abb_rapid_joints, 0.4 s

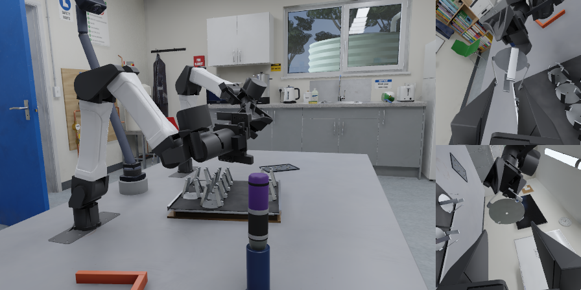R joints 2 11 131 -65 24 102, 420 -112 235, 36 93 8, -1 -8 100, 75. L joints 24 5 107 9 50 108, 414 -16 247, 33 -86 -40, -71 6 -70, 43. Camera 672 -941 344, -34 93 -16, 94 34 -3
T_ROB_R: MoveAbsJ [2.3,11.2,131.5,-64.5,23.9,101.8], vmax, fine, tool0;
T_ROB_R: g_MoveTo 75.0;
T_ROB_L: MoveAbsJ [24.3,5.5,107.2,9.0,49.8,108.1], vmax, fine, tool0;
T_ROB_L: g_MoveTo 42.7;

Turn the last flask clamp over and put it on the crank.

T_ROB_R: MoveAbsJ [-1.9,5.0,124.6,-33.1,37.4,74.8], vmax, fine, tool0;
T_ROB_L: MoveAbsJ [28.1,5.0,102.6,15.7,54.0,101.2], vmax, fine, tool0;
T_ROB_L: g_MoveTo 32.7;
